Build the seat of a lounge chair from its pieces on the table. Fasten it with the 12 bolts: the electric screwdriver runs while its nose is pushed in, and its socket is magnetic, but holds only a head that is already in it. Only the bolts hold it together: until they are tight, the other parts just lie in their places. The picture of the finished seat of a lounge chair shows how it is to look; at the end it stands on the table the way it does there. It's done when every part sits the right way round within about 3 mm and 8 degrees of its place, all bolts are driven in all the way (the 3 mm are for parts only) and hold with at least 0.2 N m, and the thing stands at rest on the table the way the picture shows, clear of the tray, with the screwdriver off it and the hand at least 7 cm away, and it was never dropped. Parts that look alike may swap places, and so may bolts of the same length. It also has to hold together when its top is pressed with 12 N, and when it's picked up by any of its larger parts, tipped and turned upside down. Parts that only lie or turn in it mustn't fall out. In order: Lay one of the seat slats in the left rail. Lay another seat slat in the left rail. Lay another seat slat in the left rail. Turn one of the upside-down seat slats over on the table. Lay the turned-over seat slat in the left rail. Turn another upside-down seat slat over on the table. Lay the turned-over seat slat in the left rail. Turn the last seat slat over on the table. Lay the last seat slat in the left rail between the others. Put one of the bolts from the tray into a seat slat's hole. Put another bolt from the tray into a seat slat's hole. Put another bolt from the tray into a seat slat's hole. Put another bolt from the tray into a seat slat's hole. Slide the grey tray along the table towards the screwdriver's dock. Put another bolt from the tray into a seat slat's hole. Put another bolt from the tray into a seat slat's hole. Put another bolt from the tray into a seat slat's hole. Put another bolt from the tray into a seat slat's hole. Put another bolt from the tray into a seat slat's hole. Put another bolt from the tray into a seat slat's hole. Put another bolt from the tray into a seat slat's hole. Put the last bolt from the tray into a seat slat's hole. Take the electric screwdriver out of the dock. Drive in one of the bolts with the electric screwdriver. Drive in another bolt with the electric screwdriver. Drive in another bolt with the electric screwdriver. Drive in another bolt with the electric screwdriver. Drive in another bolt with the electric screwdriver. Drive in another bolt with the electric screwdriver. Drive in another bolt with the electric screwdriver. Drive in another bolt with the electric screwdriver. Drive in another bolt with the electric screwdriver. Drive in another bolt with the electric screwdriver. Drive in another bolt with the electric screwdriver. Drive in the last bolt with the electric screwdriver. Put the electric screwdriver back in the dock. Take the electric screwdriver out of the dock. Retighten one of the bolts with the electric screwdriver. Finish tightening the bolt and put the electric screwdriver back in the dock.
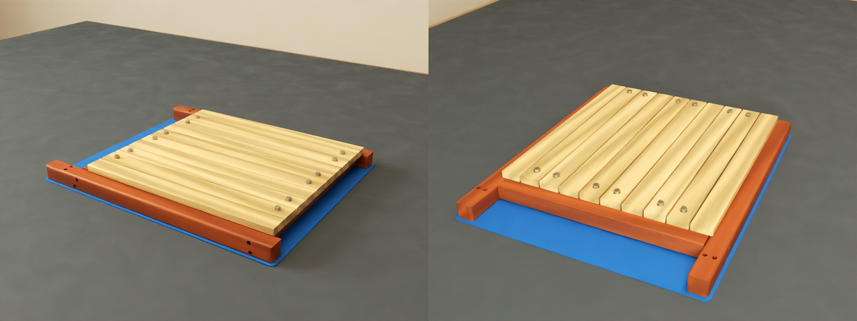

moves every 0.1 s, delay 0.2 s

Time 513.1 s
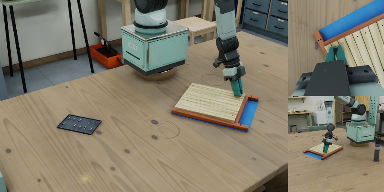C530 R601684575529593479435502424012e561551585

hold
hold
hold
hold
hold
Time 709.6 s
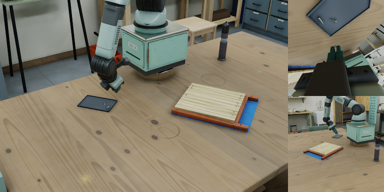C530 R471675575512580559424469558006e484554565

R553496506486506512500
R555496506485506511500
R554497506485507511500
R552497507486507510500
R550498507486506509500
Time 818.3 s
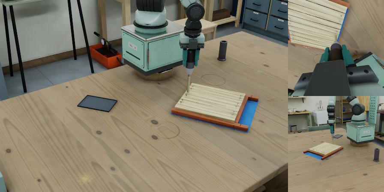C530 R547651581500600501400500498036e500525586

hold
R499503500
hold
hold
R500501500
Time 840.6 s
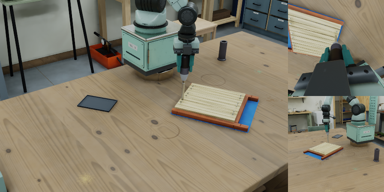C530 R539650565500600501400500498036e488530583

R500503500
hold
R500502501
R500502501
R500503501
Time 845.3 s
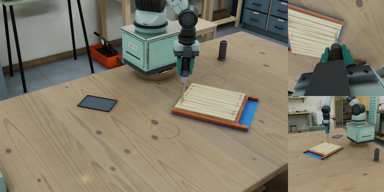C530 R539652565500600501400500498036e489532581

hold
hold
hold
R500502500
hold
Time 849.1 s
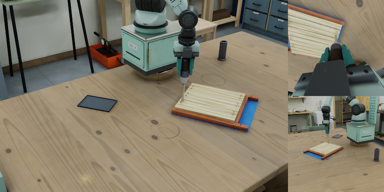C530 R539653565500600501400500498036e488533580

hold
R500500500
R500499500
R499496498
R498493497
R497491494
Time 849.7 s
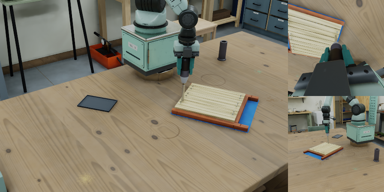C530 R539652565500600501400500498036e488532580

R496490491
R496493490
R496496491
R498499494
R499500496
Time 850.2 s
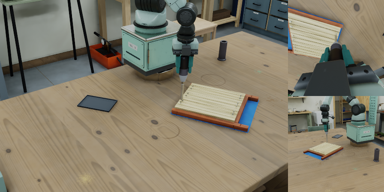C530 R537649561500600501400500498036e484532582

hold
hold
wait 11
R499501500
R499504500
R499505500
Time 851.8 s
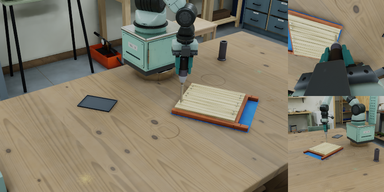C530 R537649560500600501400500498036e484532581

R499504500
R499503499
hold
hold
R499503499
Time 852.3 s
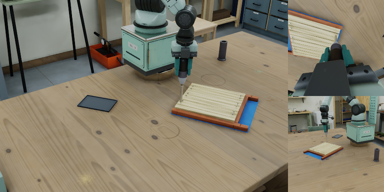C530 R537651560500600502400500498036e484533581

hold
hold
hold
hold
hold
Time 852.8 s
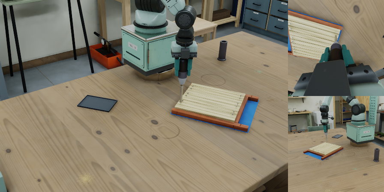C530 R537651560500600501400500498036e484533580

hold
hold
hold
R500502500
hold
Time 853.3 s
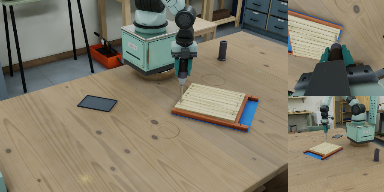C530 R537651560500600501400500498036e484533580

hold
hold
hold
hold
hold
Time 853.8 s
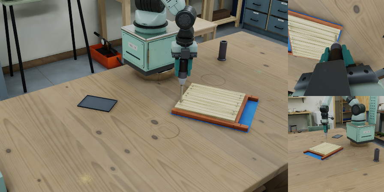C530 R537651560500600501400500498036e484534580

R500502500
R500503500
hold
hold
hold
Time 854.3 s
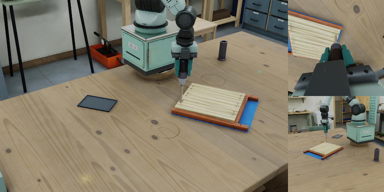C530 R537651560500600501400500498036e484534580

hold
hold
hold
hold
R500503500
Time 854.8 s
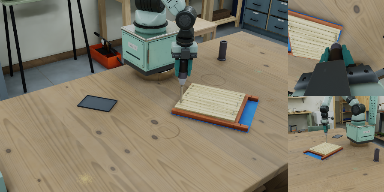C530 R537651560500600501400500498036e484534580

hold
hold
hold
hold
hold
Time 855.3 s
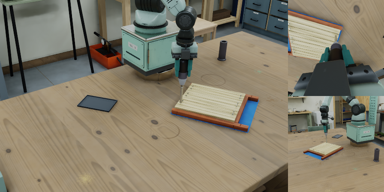C530 R537652560500600501400500498036e485534580

hold
hold
hold
hold
R499503500
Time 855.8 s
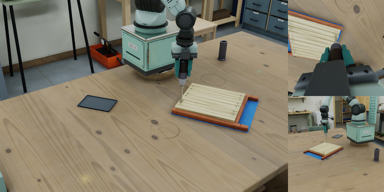C530 R537652560500600501400500498036e485534580

hold
hold
hold
hold
R500502500
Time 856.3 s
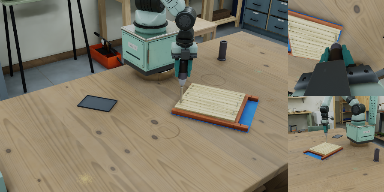C530 R537652560500600501400500498036e484534580

hold
hold
hold
hold
R500503500
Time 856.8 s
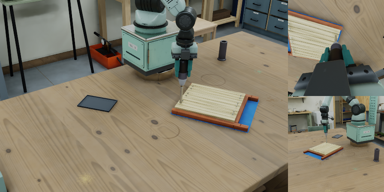C530 R537652560500600501400500498036e485534580

hold
hold
hold
hold
hold
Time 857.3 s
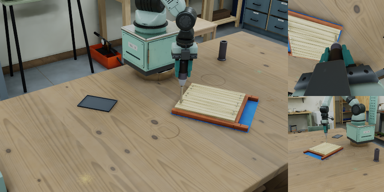C530 R537652560500600501400500498036e485534579

hold
hold
hold
R499503500
hold
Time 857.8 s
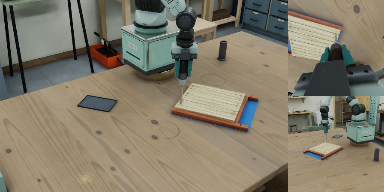C530 R537652560500600501400500498036e485534579

hold
hold
hold
hold
hold
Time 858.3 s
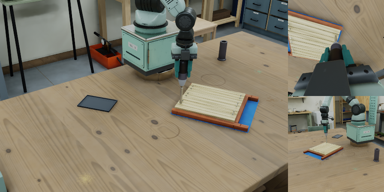C530 R537653560500600501400500498036e485534579

hold
hold
hold
R500503500
hold
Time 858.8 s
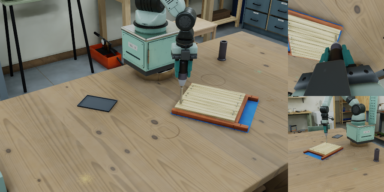C530 R537653560500600501400500498036e485534579

R500502500
hold
hold
hold
hold
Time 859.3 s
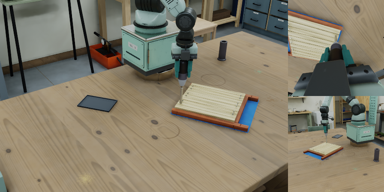C530 R537653560500600501400500498036e485534579

hold
hold
hold
hold
hold
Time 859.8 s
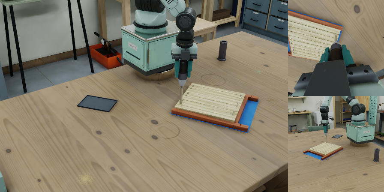C530 R537653560500600501400500498036e485534579

hold
hold
hold
hold
hold
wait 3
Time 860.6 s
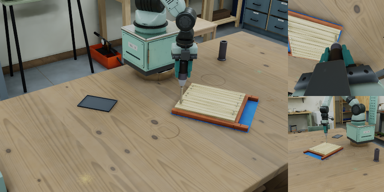C530 R537653560500600501400500498036e485534579

hold
hold
hold
hold
hold
R500500500
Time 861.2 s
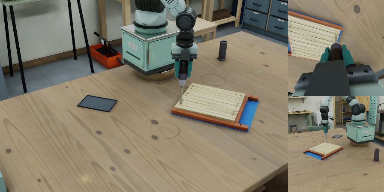C530 R537653560500600501400500498036e485534579

R500497499
R503492498
R508486496
R518479491
R526478486
R537480482
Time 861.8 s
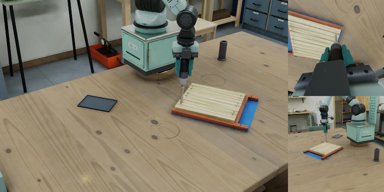C530 R538650559500600501400500498036e485533580

R544484479
R550490476
R553495475
R552500477
R549504480
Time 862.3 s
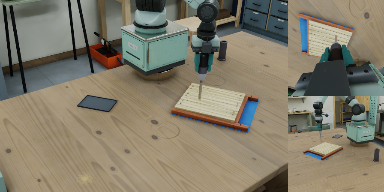C530 R557641549500600501400500498036e495537574

R545510482
R537514485
R527515490
R517513493
R508509497
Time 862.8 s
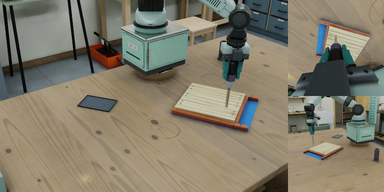C530 R582646538500600501400500498036e515552564

R503505498
hold
hold
hold
hold
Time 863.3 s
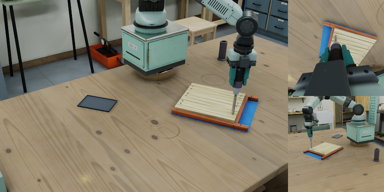C530 R586649537500600501400500498036e518554562

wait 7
R500500500
R500502500
R500503500
R501503500
R500504500
hold
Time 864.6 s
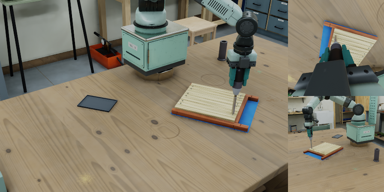C530 R586650536500600501400500498036e518555562

hold
R500503499
R500503499
hold
R500502500500500500500
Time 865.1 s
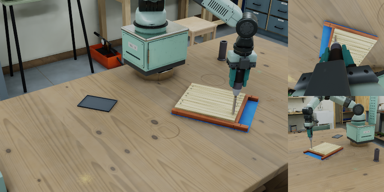C530 R586651536500600501400500498036e518555562

hold
hold
R499503500
hold
R499502500
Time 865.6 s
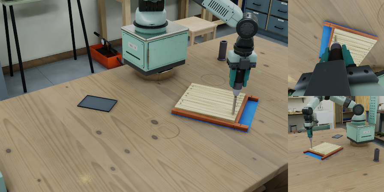C530 R586651536500600501400500498036e518555562

hold
hold
hold
hold
hold
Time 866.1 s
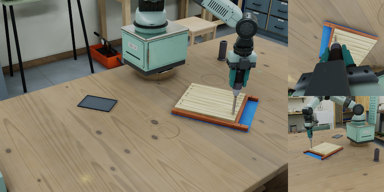C530 R586651536500600501400500498036e518555562

Re496508496
hold
R499503500
R499504500
hold
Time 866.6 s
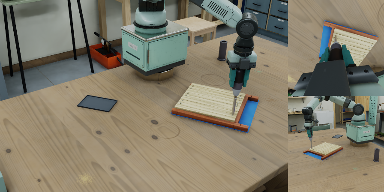C530 R586651536500600501400500498036e517557561

hold
hold
hold
hold
hold
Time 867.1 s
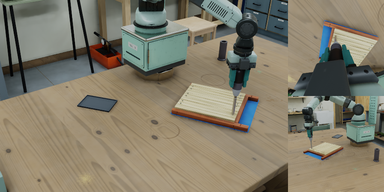C530 R586651536500600501400500498036e517557561

hold
R499504500
hold
R499503500
hold
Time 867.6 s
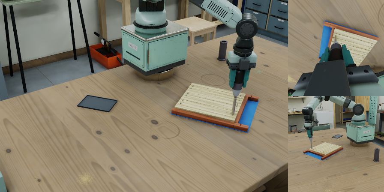C530 R586652536500600501400500498036e517557561

hold
hold
R500503500
hold
R499503500
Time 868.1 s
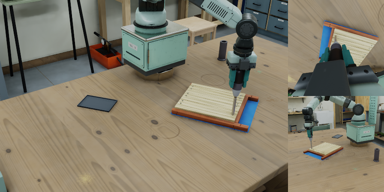C530 R586652536500600501400500498036e517557561

R499503500
R499503500
hold
hold
R499504500
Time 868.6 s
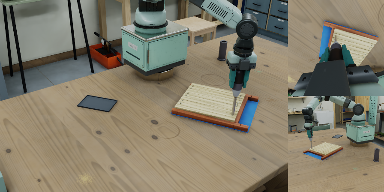C530 R586652536500600501400500498036e517557561

hold
R499503500
hold
hold
hold
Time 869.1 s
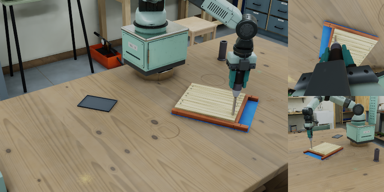C530 R586652536500600501400500498036e517558561

R500503500
hold
hold
R499504500
R499503500
